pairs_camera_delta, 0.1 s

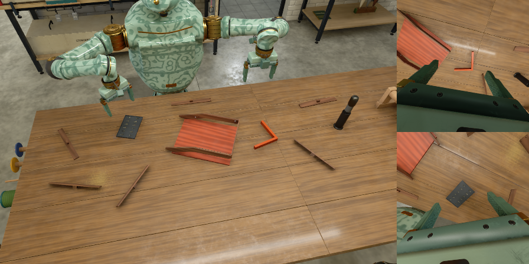R -333 -114 1184, 6 63 77, -68 59 -44, 110. L 261 -241 1204, -1 64 77, 98 -14 13, 110. Base. Camera 1068, 0 -64 -77

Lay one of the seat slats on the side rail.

R: position x=-25 y=+12 z=+12 rotation rx=+0.0 ry=+10.0 rz=+15.1 | L: position x=+0 y=+0 z=-1 rotation rx=-0.1 ry=+0.0 rz=+0.0 | base forward=+0 left=+0 turn_left=+0.0
